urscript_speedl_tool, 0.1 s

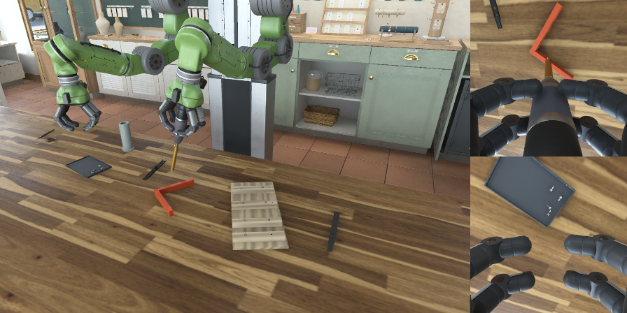R -512 419 1025, 1 100 -1, 100 -1 0, 26, tips 18 -21 130, 18 21 131, -18 21 131, -18 -21 130. L -158 355 844, -25 96 10, 85 27 -45, 11, tips 19 15 130, 18 -13 130, -18 -11 130, -18 14 131. Base. Camera 589, -1 46 89, 100 1 0

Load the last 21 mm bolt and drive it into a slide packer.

speedl(in_tool([0.000, 0.000, 0.000, -0.01, 0.02, 0.03]), a=5) # right
rq_move(202) # right
set_thumb([0.000, 0.000, 0.000]) # right
set_index([0.000, 0.000, 0.000]) # right
set_middle([0.000, 0.000, 0.000]) # right
set_ring([0.000, 0.000, 0.000]) # right
speedl(in_tool([-0.031, 0.194, -0.029, -0.24, -0.03, 0.01]), a=5) # left
rq_move(255) # left
set_thumb([0.000, 0.000, 0.000]) # left
set_index([0.000, 0.000, 0.000]) # left
set_middle([0.000, 0.000, 0.000]) # left
set_ring([0.000, 0.000, 0.000]) # left
set_base([0.000, 0.000, 0.00])
